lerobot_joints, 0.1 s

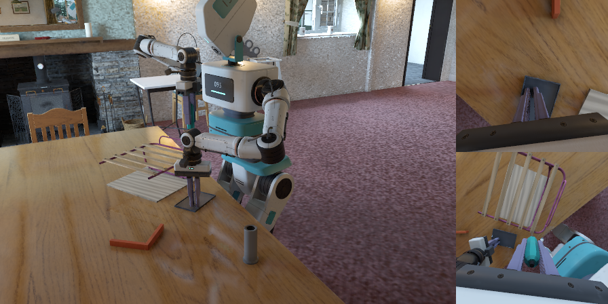R joints 122 19 -89 120 -59 85 -20, 273 -23 1035, 1 0 -100, -87 -50 0, 28. L joints 60 44 -77 114 -113 90 -67, 391 174 775, 0 0 -100, 71 -70 0, 10. Torso joints 329. Base. Camera 1086 1335 1477, -56 -76 -35, -80 60 -2
{"right_j1.pos": 121.7, "right_j2.pos": 18.7, "right_j3.pos": -89.4, "right_j4.pos": 119.5, "right_j5.pos": -58.8, "right_j6.pos": 85.0, "right_j7.pos": -20.4, "right_grip.pos": 22, "left_j1.pos": 60.2, "left_j2.pos": 44.1, "left_j3.pos": -77.5, "left_j4.pos": 113.7, "left_j5.pos": -112.9, "left_j6.pos": 90.5, "left_j7.pos": -67.4, "left_grip.pos": 8, "t1.pos": 328.5, "forward.pos": 0.0, "left.pos": 0.0, "turn_left.pos": 0.0}

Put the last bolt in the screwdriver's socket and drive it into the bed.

{"right_j1.pos": 121.5, "right_j2.pos": 18.7, "right_j3.pos": -89.5, "right_j4.pos": 119.5, "right_j5.pos": -58.9, "right_j6.pos": 84.9, "right_j7.pos": -20.5, "right_grip.pos": 0, "left_j1.pos": 60.2, "left_j2.pos": 44.1, "left_j3.pos": -77.5, "left_j4.pos": 113.6, "left_j5.pos": -113.0, "left_j6.pos": 90.4, "left_j7.pos": -67.4, "left_grip.pos": 0, "t1.pos": 328.3, "forward.pos": -0.2, "left.pos": 0.1, "turn_left.pos": 0.0}
